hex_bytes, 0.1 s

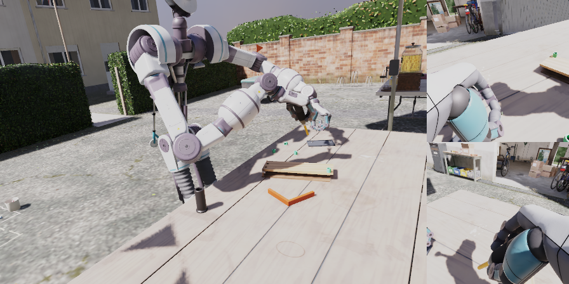R 381 337 1291, 26 89 37, 89 -6 -46, 25, tips 23 36 153, 34 79 153, 9 82 153. L 539 489 1520, -30 90 -31, -66 4 75, 0, tips 24 -52 132, 28 -66 136, 9 -55 86. Base. Camera 1352, -3 31 95, 99 11 0

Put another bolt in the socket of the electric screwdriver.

8127FA7DB7FC7E47FDEBA8008008008008008008008008007358518257E972985EFFF800800800800800800800800800800800800
